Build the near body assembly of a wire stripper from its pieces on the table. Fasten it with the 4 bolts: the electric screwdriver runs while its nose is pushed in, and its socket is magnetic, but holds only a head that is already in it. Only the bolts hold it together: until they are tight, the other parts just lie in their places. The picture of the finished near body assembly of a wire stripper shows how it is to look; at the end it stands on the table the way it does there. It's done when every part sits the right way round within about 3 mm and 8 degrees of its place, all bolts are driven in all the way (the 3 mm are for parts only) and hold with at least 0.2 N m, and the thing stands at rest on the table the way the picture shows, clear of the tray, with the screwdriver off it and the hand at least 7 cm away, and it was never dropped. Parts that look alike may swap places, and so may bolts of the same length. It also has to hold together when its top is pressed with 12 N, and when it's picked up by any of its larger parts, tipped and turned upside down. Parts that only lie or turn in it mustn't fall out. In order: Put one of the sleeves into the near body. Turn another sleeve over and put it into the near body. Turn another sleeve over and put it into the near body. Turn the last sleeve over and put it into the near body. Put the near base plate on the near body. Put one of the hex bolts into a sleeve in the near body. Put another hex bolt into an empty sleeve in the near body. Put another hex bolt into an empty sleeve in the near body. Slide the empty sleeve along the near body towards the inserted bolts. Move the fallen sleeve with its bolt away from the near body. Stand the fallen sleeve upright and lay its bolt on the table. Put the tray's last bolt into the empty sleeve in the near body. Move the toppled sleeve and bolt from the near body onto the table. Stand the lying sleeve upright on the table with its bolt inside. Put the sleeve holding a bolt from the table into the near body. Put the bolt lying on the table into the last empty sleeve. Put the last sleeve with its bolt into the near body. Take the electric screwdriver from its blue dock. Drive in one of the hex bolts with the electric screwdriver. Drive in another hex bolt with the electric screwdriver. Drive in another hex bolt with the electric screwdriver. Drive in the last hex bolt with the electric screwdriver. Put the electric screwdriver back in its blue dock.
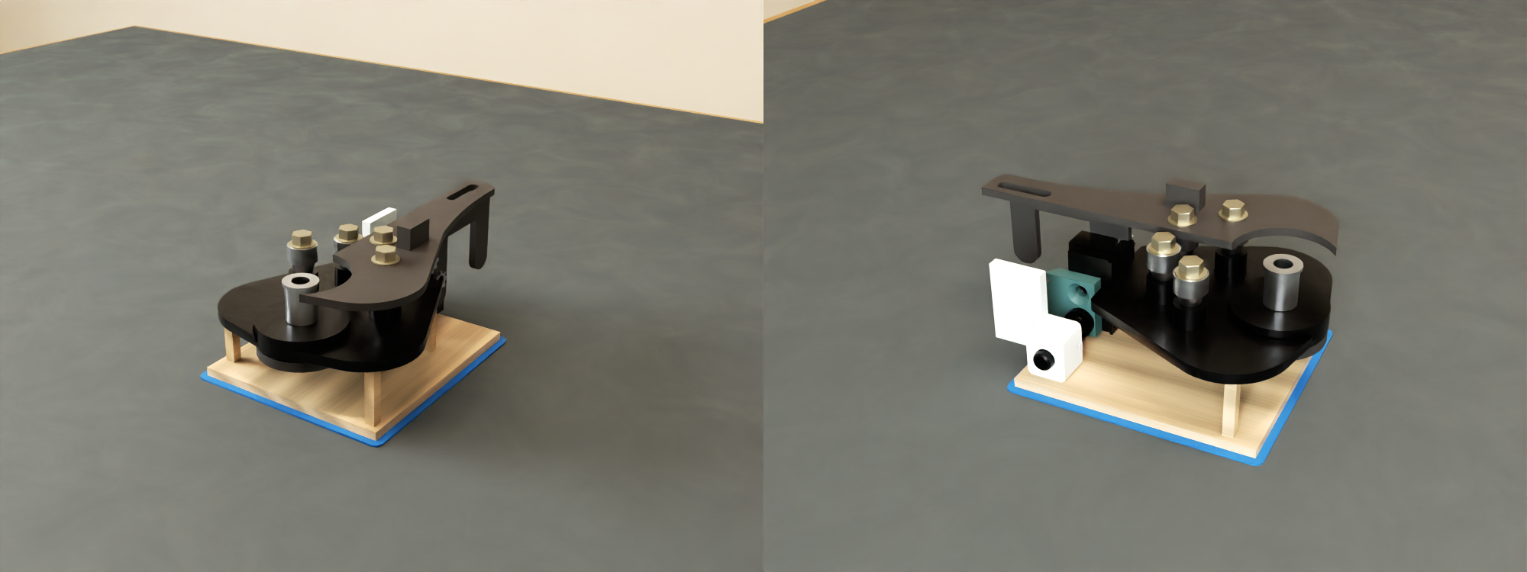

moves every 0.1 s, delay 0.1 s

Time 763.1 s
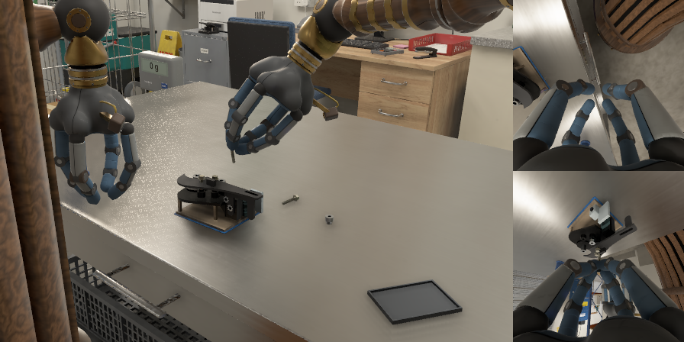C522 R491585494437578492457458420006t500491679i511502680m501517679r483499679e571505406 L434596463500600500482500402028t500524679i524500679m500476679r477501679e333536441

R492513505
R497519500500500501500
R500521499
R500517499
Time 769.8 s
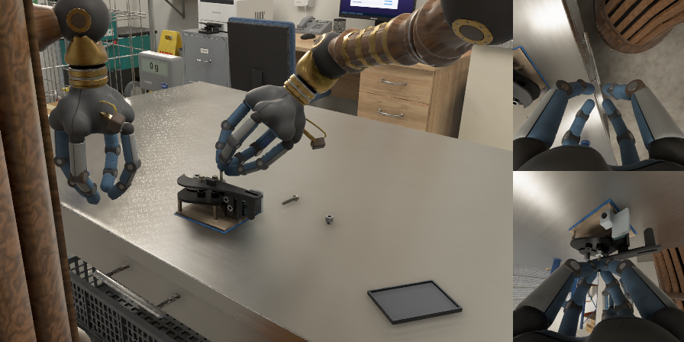C522 R488598496432573493463457417006t500491679i511502680m501517679r483499679e565512407 L434596463500600500482500402028t500524679i524500679m500476679r477501679e333536441

R499503500
R499503500
R499503499
hold
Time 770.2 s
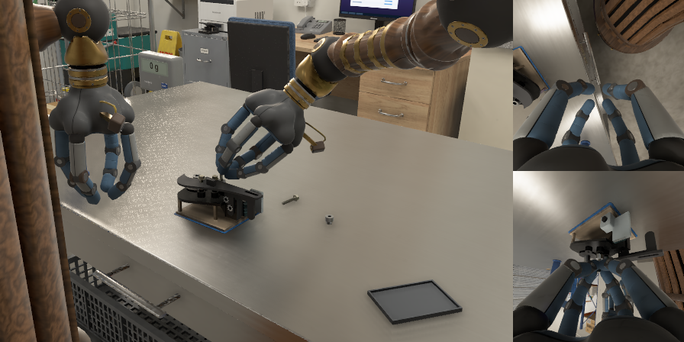C522 R488599496432573493463457417006t500491679i511502680m501517679r483499679e564513407 L434596463500600500482500402028t500524679i524500679m500476679r477501679e333536441

R499500499
hold
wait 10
R500499499
hold
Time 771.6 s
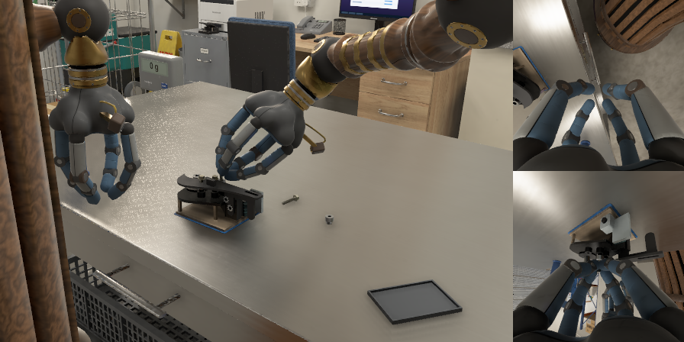C522 R488600496432573493463457417006t500491679i511502680m501517679r483499679e564513407 L434596463500600500482500402028t500524679i524500679m500476679r477501679e333536441

hold
R499499500
hold
hold
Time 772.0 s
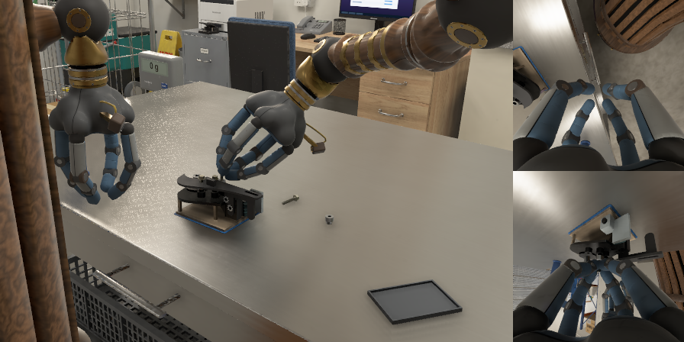C522 R488600496432573493463457417006t500491679i511502680m501517679r483499679e564513407 L434596463500600500482500402028t500524679i524500679m500476679r477501679e333536441

hold
hold
hold
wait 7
R500499500
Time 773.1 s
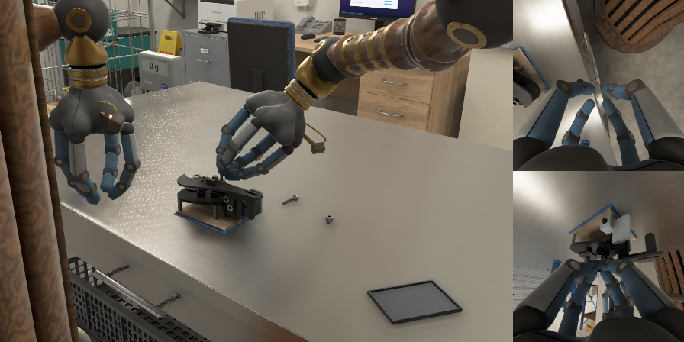C522 R488600496432573493463457417006t500491679i511502680m501517679r483499679e564513407 L434596463500600500482500402028t500524679i524500679m500476679r477501679e333536441

hold
hold
hold
hold
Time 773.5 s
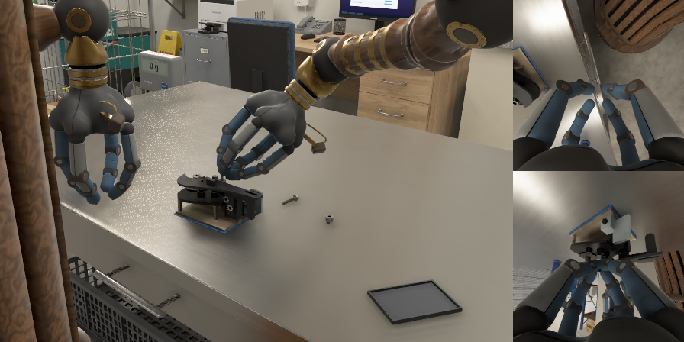C522 R488600497432573493463457417006t500491679i511502680m501517679r483499679e564513407 L434596463500600500482500402028t500524679i524500679m500476679r477501679e333536441

hold
hold
hold
hold
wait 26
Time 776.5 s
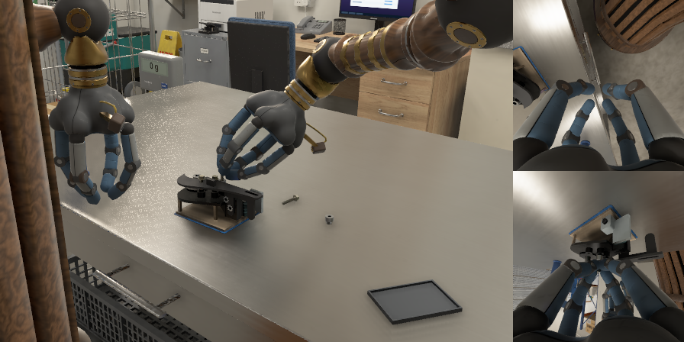C522 R488600497432573493463457417006t500491679i511502680m501517679r483499679e564513407 L434596463500600500482500402028t500524679i524500679m500476679r477501679e333536441

R499500499
R499501499
hold
hold
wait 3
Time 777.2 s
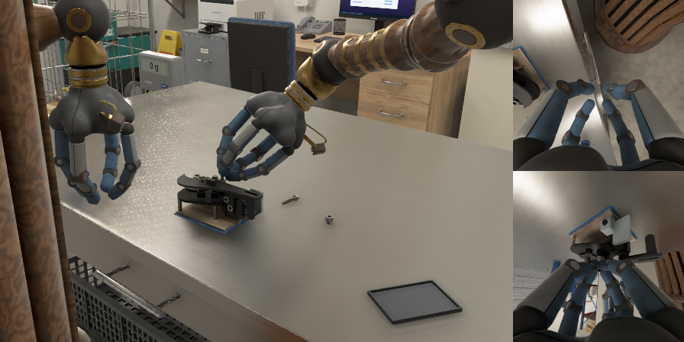C522 R488600497432573493463457417006t500491679i511502680m501517679r483499679e564513407 L434596463500600500482500402028t500524679i524500679m500476679r477501679e333536441

hold
hold
hold
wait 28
R500500500
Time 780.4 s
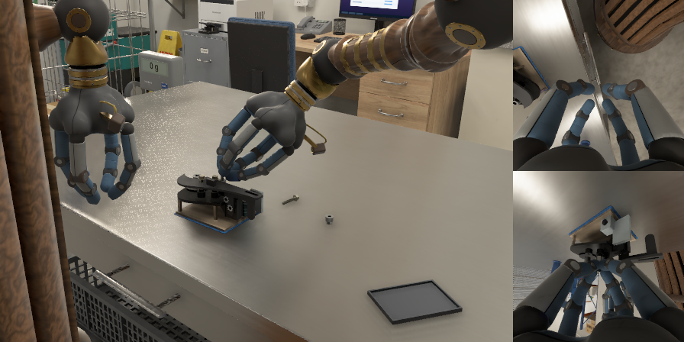C522 R488600497432573493463457417006t500491679i511502680m501517679r484499679e564513407 L434596463500600500482500402028t500524679i524500679m500476679r477501679e333536441

R500501500
R499502499
R499501498
hold
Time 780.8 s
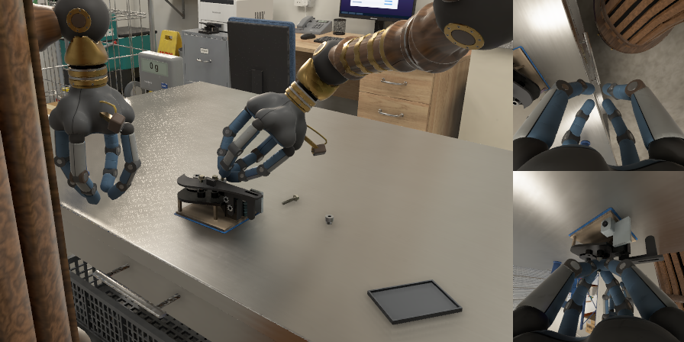C522 R489601497432573493463457417006t500491679i511502680m501517679r484499679e564514408 L434596463500600500482500402028t500524679i524500679m500476679r477501679e333536441

hold
hold
hold
hold
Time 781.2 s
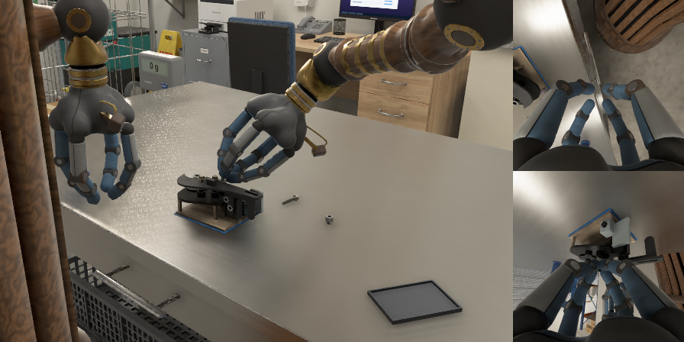C522 R489601497432573493463457417006t500491679i511502680m501517679r484499679e564514407 L434596463500600500482500402028t500524679i524500679m500476679r477501679e333536441

hold
hold
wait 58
R500500499t500501499i496498498m499498499r502501499
R500501500t500494500i503498499m499501499r499501499
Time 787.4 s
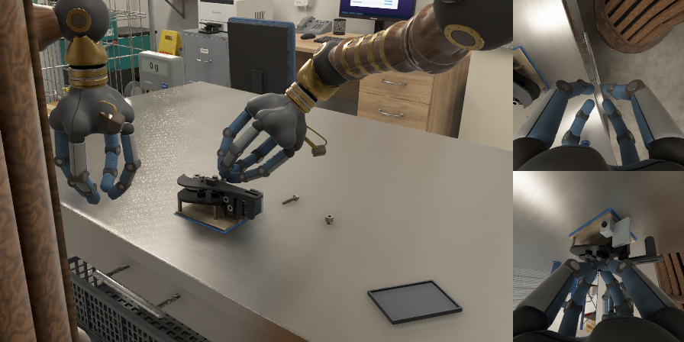C522 R489601497432573493463457417006t500491679i511502680m501517679r484499679e564514407 L434596463500600500482500402028t500524679i524500679m500476679r477501679e333536441

R500501500t500489500i509498499m499504500r496501500
Rt500489500i510498499m499504500r495502500
Rt500492500m499504500r495502500
Rm499502500r497501500
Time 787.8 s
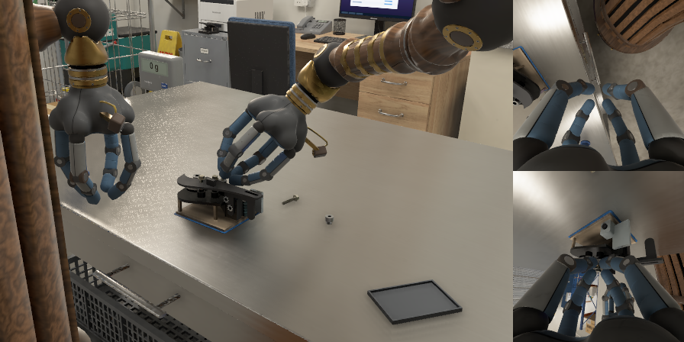C522 R489602497432573493463457417021t500480679i518500678m501521679r480500678e563514408 L434596463500600500482500402028t500524679i524500679m500476679r477501679e333536441

R499494499
R498488499t500498500i502500500m500501500r499500500
R500482499t500497500i503500500m500503500r498500500
R503478499t500498500m500502500e509489501
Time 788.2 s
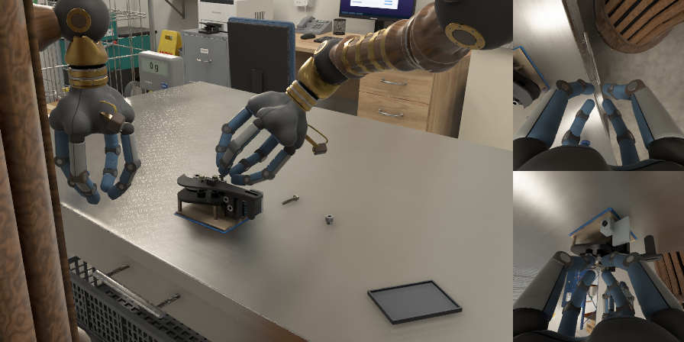C522 R489599497432573493463457417025t500477679i522500678m500522678r478500678e565512407 L434596463500600500482500402028t500524679i524500679m500476679r477501679e333536441

R506477500t500496500i505500500m500505500r495500500
R506478500
R503484500
hold
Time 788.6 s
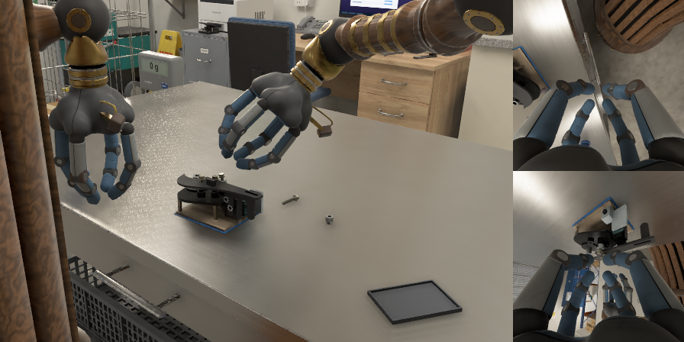C522 R492589497433573493463458417034t500473679i526500678m500527678r473500678e569508406 L434596463500600500482500402028t500524679i524500679m500476679r477501679e333536441

R498498499
hold
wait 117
Rt500493503i510500504m500506503r490500504
Rt500470508i535500509m500529508r461500509
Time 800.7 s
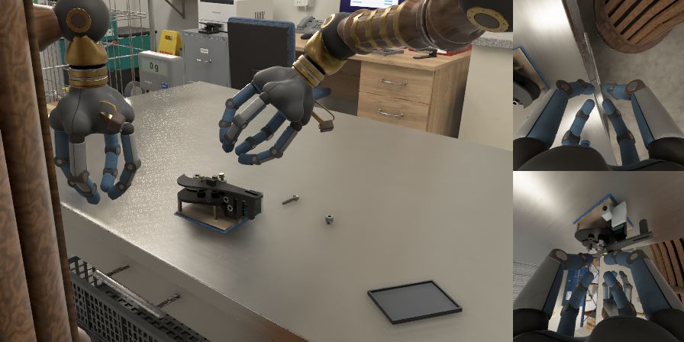C522 R492589497432573493463457417035t500473679i527500678m500528678r472500678e569508406 L434596463500600500482500402028t500524679i524500679m500476679r477501679e333536440

Rt500448508i579500502m500558506r418500500
Rt500435500i598500482m500564501r401500481
Rt500451495i575500477m500556493
Rt500469492i540500480
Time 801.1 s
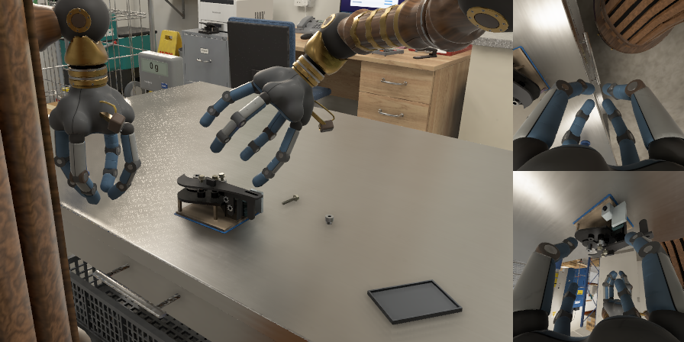C522 R492589497432573493463457417155t500412686i612500679m500586686r384500678e569508406 L434596463500600500482500402028t500524679i524500679m500476679r477501679e333536440

Rt500485495i516500489r484500489
Ri511500492r489500491
Ri508500494
R499499499500501499500t500506499i508500494m500498499
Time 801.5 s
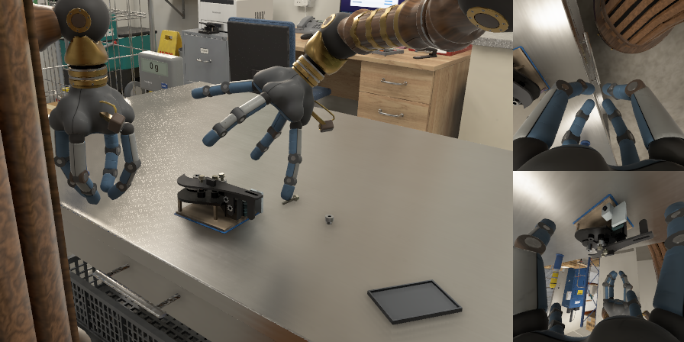C522 R492589497432573493463457417195t500390679i640500662m500609679r357500660e569508406 L434596463500600500482500402028t500524679i524500679m500476679r477501679e333536440

R497499499498506496500m500496500
R495499498496512493500t500507500m500494500
R494500498495515492500t500509500m500490500e507493497
R495499499495516492500t500510500m500489499
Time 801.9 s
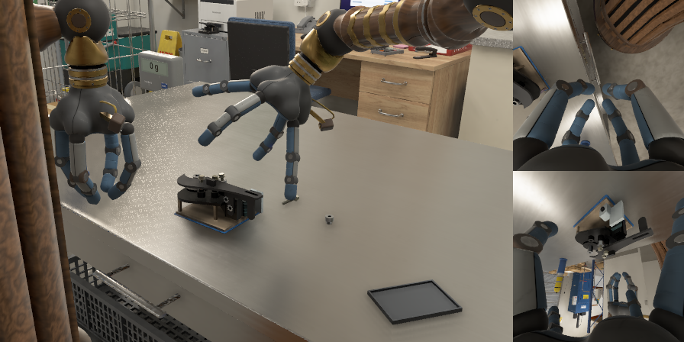C522 R491589497437578498450457425187t500397679i647500657m500604679r355500658e571506404 L434596463500600500482500402028t500524679i524500679m500476679r477501679e333536440

R495499499495515492500m500490500
R495499499495515491500t500506500m500489500
R494500499495515491500t500505500m500488500
R494499499496515491500t500506500m500489500
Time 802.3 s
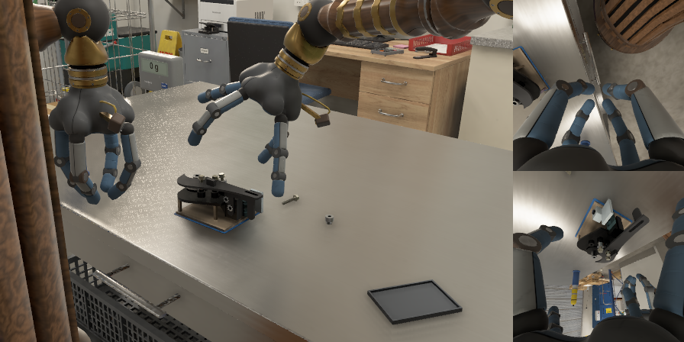C522 R489589497448585505429460443162t500408679i647500657m500590679r355500658e573504404 L434596463500600500482500402028t500524679i524500679m500476679r477501679e333536441

R494499498495515492500t500507500m500489500
R494499498495515492500t500507500m500488500e499496511
R494500499495514491500t500508500m500488500
R495500499495514491500t500508500m500488500
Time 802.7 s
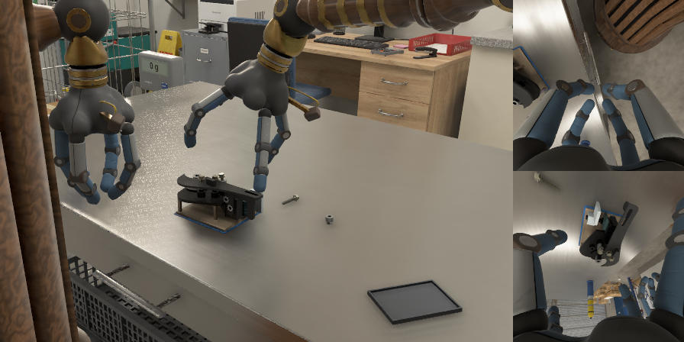C522 R488590497461592509413467464139t500417679i647500657m500575679r354500658e573502408 L434596463500600500482500402028t500524679i524500679m500476679r477501679e333536441

R495500499495515491500t500508500m500488500
R495499499495515491500t500508500m500488500
R495500499495515491500t500508500m500488500
R495500499495515491500t500509500m500488500
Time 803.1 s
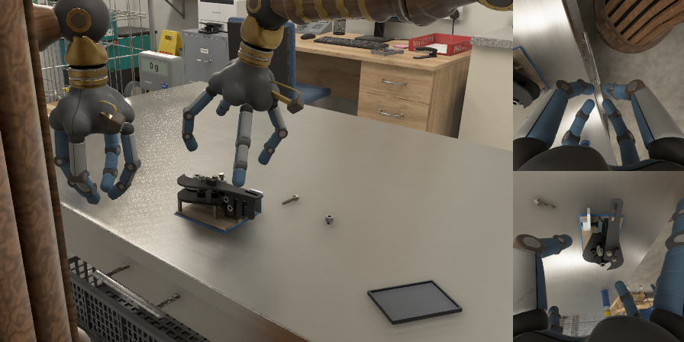C522 R487590497476597509403477488115t500427679i647500657m500561679r354500658e569503413 L434596463500600500482500402028t500524679i524500679m500476679r477501679e333536441

R495501499495515491500t500512500m500487500
R495501498495514491500t500512500m500487497
R495501498495514491500t500512500m500487492
R496500499495515491500t500512500m500488488
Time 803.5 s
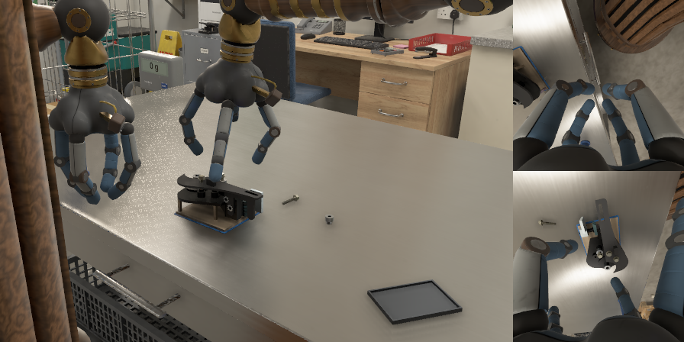C522 R485591496491599505401490511086t500440679i647500657m500546678r354500658e564506420 L434596463500600500482500402028t500524679i524500679m500476679r477501679e333536441

R496501500495515491500t500513499m500488487
R495502500495514492500t500513494m500489491
R495503500496512493500t500512489m500490495
R495506499497509494500t500511488m500491499
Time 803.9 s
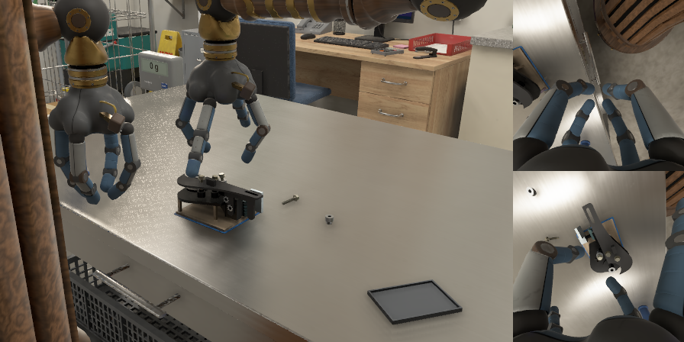C522 R484592497503600499406503534055t500457676i647500657m500531664r354500658e557508427 L434596463500600500482500402028t500524679i524500679m500476679r477501679e333536441

R496511498t500511490
R498514498t500510494m500495500
R499509499500500500500t500508497m500496500
Rt500505499
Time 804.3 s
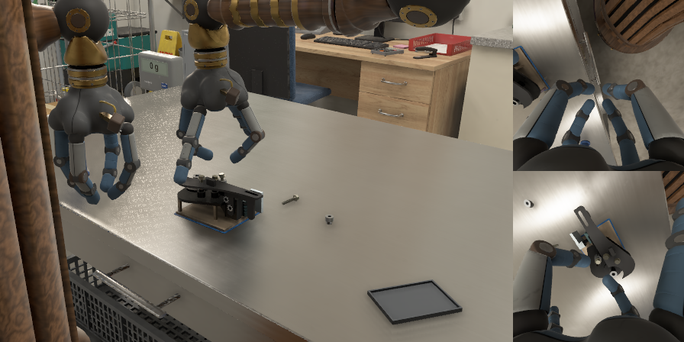C522 R483597496507600496408508539033t500470663i647500657m500523663r354500658e554511429 L434596463500600500482500402028t500524679i524500679m500476679r477501679e333536441

Rt500504500
Rt500504500
hold
Rt500503498i497500502m500494497r502500502
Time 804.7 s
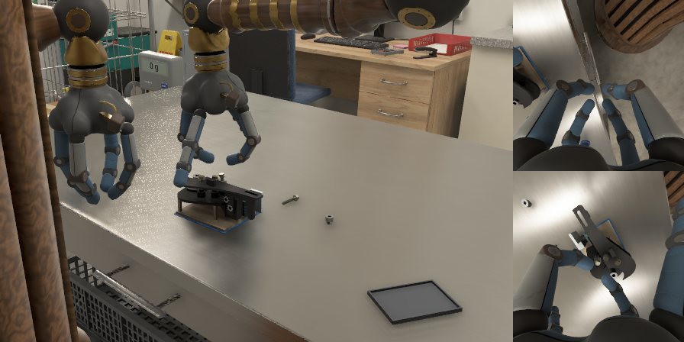C522 R483597496507600496408508539026t500476663i647500657m500521663r354500658e554511429 L434596463500600500482500402028t500524679i524500679m500476679r477501679e333536441

Rt500506496i493500506m500490493r507500505
Rt500507495i492500506m500489492r508500506
Rt500501501i502500498m500504502r497500498
Rt500498503i505500496r495500496
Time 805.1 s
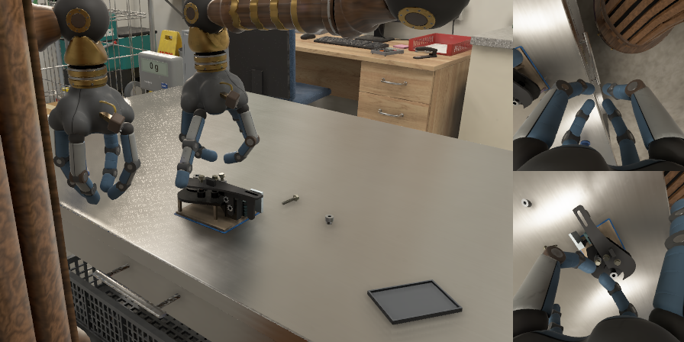C522 R483597496507600496408508539010t500482659i640500663m500512657r361500663e554511429 L434596463500600500482500402028t500524679i524500679m500476679r477501679e333536441

Rr494500496
hold
Rr497500497
hold
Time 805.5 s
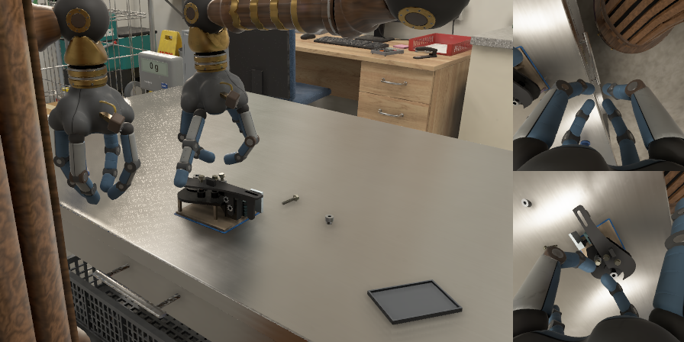C522 R483597496507600496408508539021t500480662i646500657m500520662r355500659e554510429 L434596463500600500482500402028t500524679i524500679m500476679r477501679e333536441

hold
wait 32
R500501499
R501505499
R501508499
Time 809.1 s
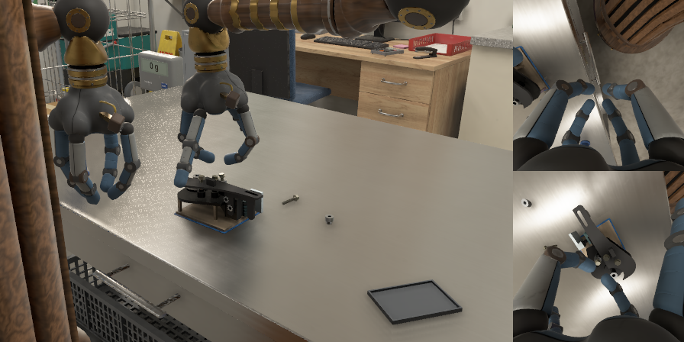C522 R483597496507600496408508539021t500480662i646500658m500520663r354500657e554511428 L434596463500600500482500402028t500524679i524500679m500476679r477501679e333536441

R500509499
R499509498
R500509499
R501508499e498499502
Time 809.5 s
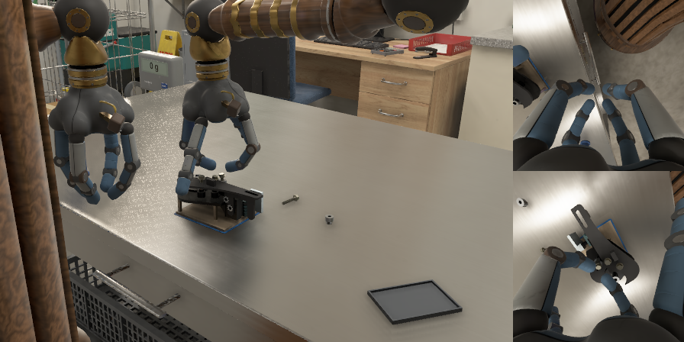C522 R484602496507600496408508539021t500480662i646500658m500520663r354500657e553512428 L434596463500600500482500402028t500524679i524500679m500476679r477501679e333536441

R501506499
R500503500
R499502499
hold
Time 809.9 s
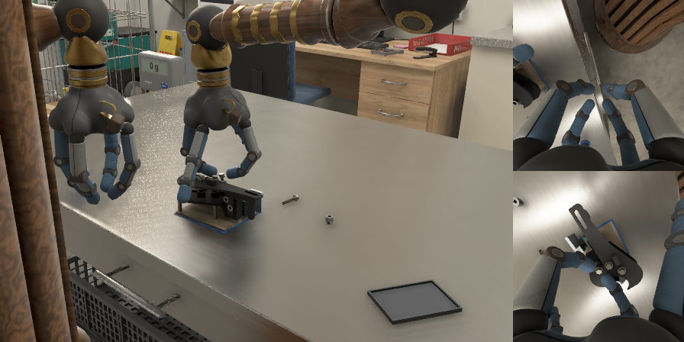C522 R484604496507600496408508539021t500480662i646500658m500520663r354500657e552512428 L434596463500600500482500402028t500524679i524500679m500476679r477501679e333536440

R500499499
Rt500503500m500497500
Rt500504500m500495500
Rt500504500
Rt500504500m500495500
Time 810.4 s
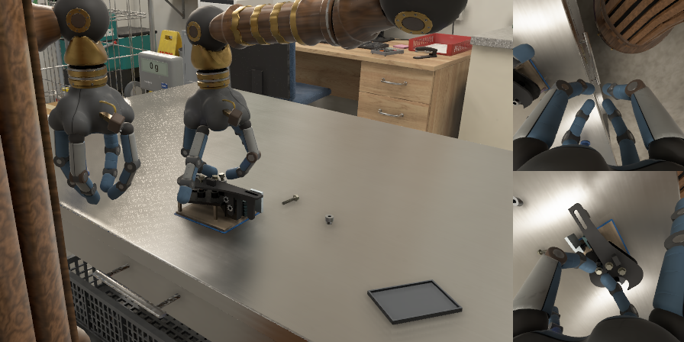C522 R484604496507600496408508539015t500483662i646500658m500517663r354500657e552512428 L434596463500600500482500402028t500524679i524500679m500476679r477501679e333536440

Rt500504500m500495500
Rt500504500m500495500
Rt500502500m500495500
Rt500500499m500499499
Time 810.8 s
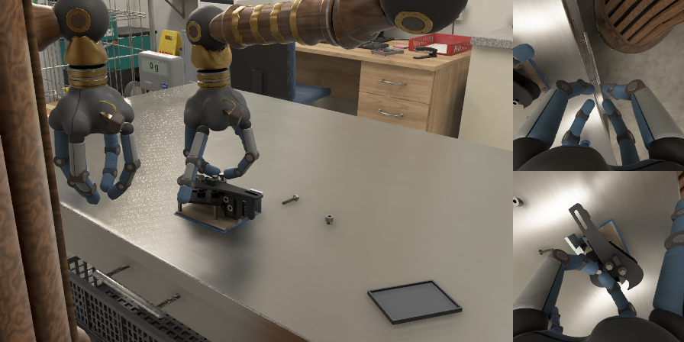C522 R484604496507600496408508539007t500487663i646500658m500513663r354500657e553512428 L434596463500600500482500402028t500524679i524500679m500476679r477501679e333536440

Rt500501499i497500503m500497497r504500504
Ri494500505r507500506
Rt500503499i494500505r507500506
Ri495500504m500498499
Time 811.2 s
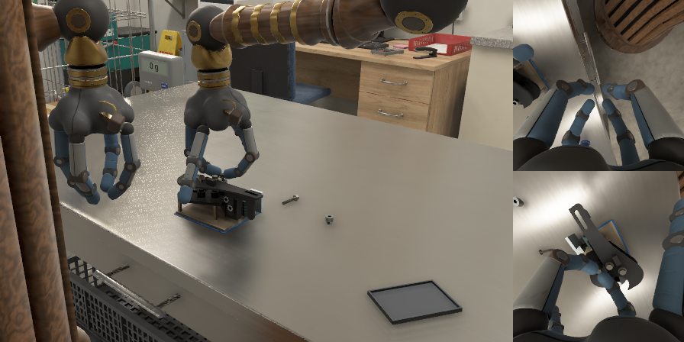C522 R485604496507600496408508539006t500486662i642500661m500511662r358500661e553512428 L434596463500600500482500402028t500524679i524500679m500476679r477501679e333536441

Ri495500504r505500504
Ri494500504m500498499r505500504
hold
Ri496500502
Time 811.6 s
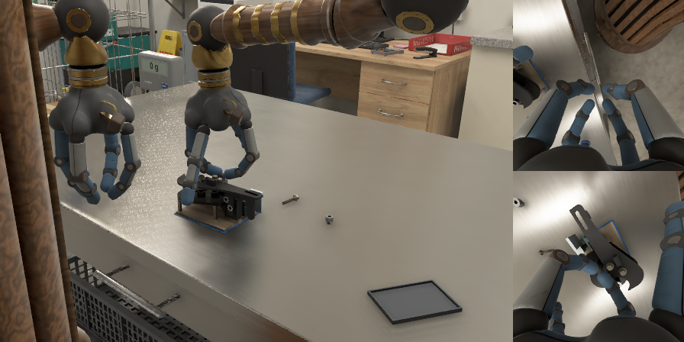C522 R485604496507600496408508539005t500486663i635500666m500511662r364500666e553512428 L434596463500600500482500402028t500524679i524500679m500476679r477501679e333536441

Ri497500502
hold
hold
hold
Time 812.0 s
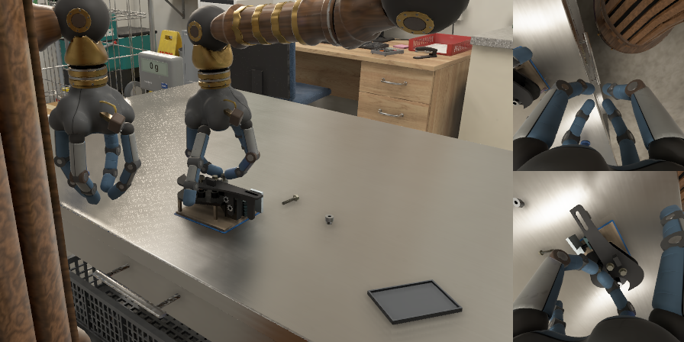C522 R485604496507600496408508539005t500486663i632500668m500510662r365500667e553512428 L434596463500600500482500402028t500524679i524500679m500476679r477501679e333536441

hold
hold
hold
hold
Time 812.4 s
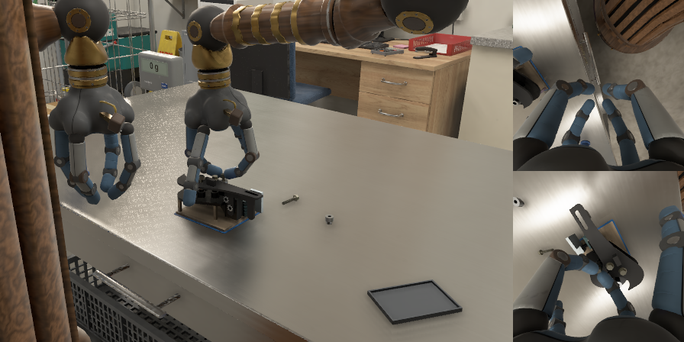C522 R485604496507600496408508539004t500487662i632500668m500511662r365500667e552512428 L434596463500600500482500402028t500524679i524500679m500476679r477501679e333536440

hold
hold
hold
hold
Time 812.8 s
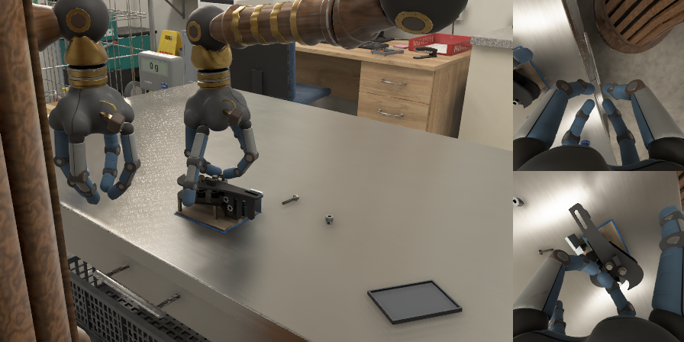C522 R484604496507600496408508539004t500487662i632500668m500511662r365500667e552512428 L434596463500600500482500402028t500524679i524500679m500476679r477501679e333536440

hold
hold
hold
hold
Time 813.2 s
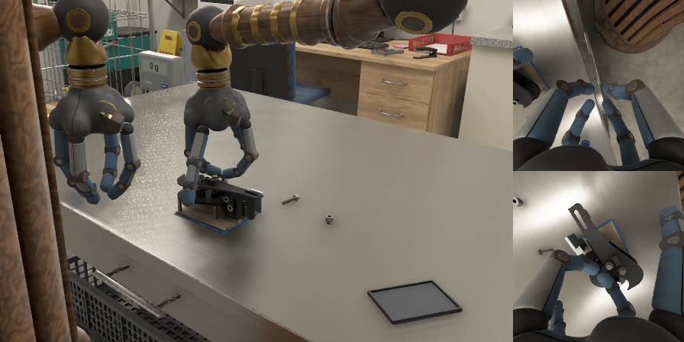C522 R484604496507600496408508539003t500488662i632500668m500511662r365500667e552512428 L434596463500600500482500402028t500524679i524500679m500476679r477501679e333536440

hold
hold
hold
hold
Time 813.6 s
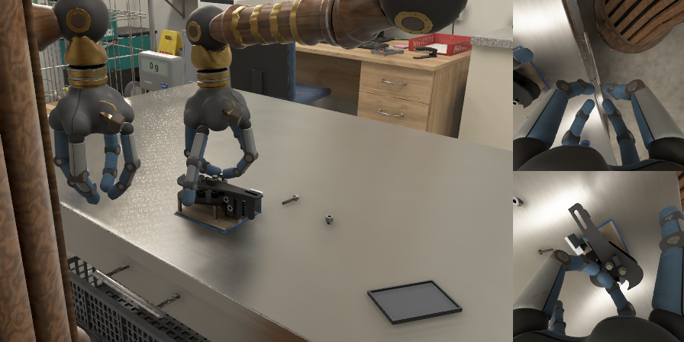C522 R484604496507600496408508539003t500488662i632500668m500511662r365500667e552512428 L434596463500600500482500402028t500524679i524500679m500476679r477501679e333536440

hold
hold
hold
hold
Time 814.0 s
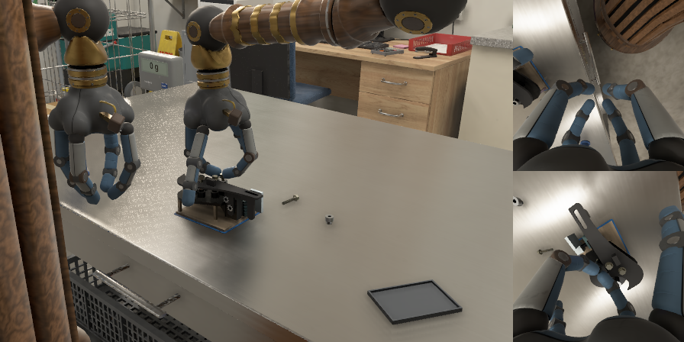C522 R484604496507600496408508539004t500488662i632500668m500511663r365500667e552512428 L434596463500600500482500402028t500524679i524500679m500476679r477501679e333536440

hold
hold
hold
hold
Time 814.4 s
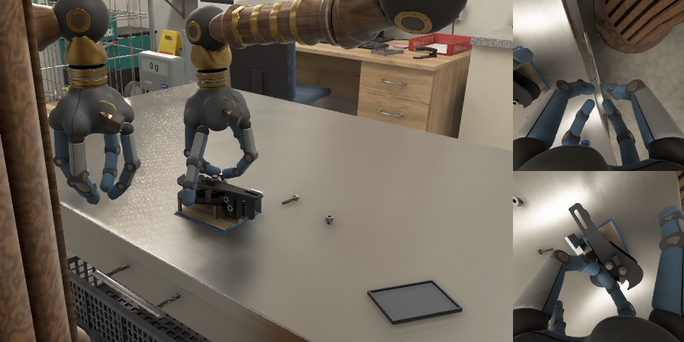C522 R484604496507600496408508539004t500488662i632500668m500512663r365500667e552512428 L434596463500600500482500402028t500524679i524500679m500476679r477501679e333536440

hold
hold
hold
hold
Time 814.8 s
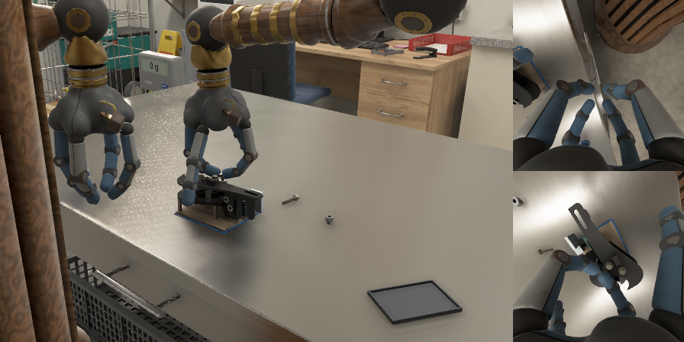C522 R484604496507600496408508539005t500488662i632500668m499512663r365500667e552512428 L434596463500600500482500402028t500524679i524500679m500476679r477501679e333536440

hold
hold
hold
R500498498
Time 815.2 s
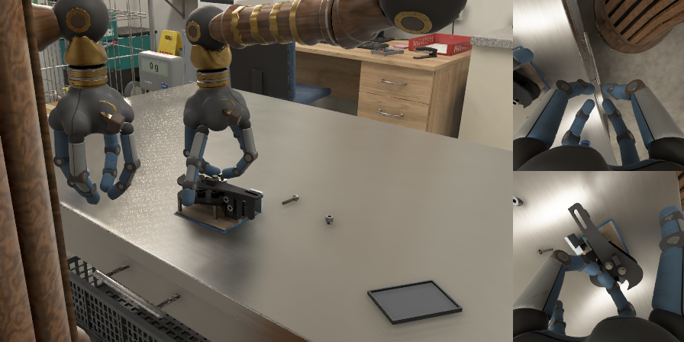C522 R484604496507600496408508539005t500488662i632500668m499513664r365500667e552512428 L434596463500600500482500402028t500524679i524500679m500476679r477501679e333536440

R500497498
R499496499m501495497
R499496499
R499495499
